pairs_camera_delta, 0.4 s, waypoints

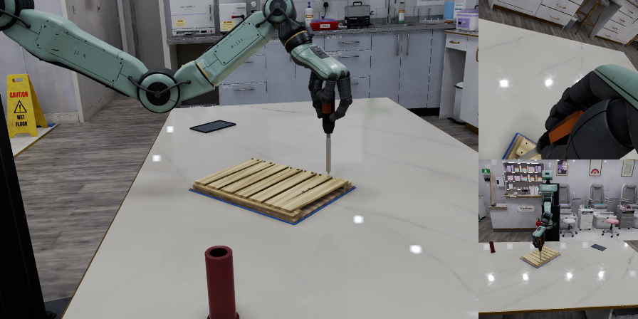R 212 -112 1127, 6 94 34, 72 20 -66, 19, tips 19 37 148, 31 73 149, 8 77 149, -13 51 67. Base. Camera 445, -5 -95 -32

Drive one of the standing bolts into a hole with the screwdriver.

position x=-3 y=+0 z=-1 rotation rx=+0.0 ry=+0.0 rz=-0.1 grip=-15 thumb thumb_x=+6 thumb_y=+39 thumb_z=-17 index index_x=-4 index_y=-20 index_z=-9 middle middle_x=-1 middle_y=-17 middle_z=-8 ring ring_x=+0 ring_y=+0 ring_z=+0 | base forward=+0 left=+0 turn_left=+0.0
